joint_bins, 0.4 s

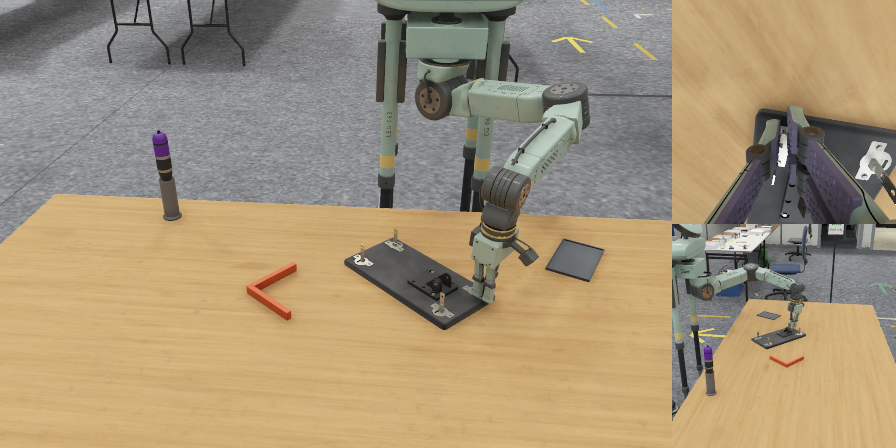R joints -50 101 99 85 -106 -85 94, 774 76 34, -10 -3 -99, 80 -60 -6, 6. Torso joints 605. Base. Camera 1838 -119 788, -86 -9 -50, -10 100 -1

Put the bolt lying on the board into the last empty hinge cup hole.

128 127 128 128 129 128 128 0 128 128 128 128
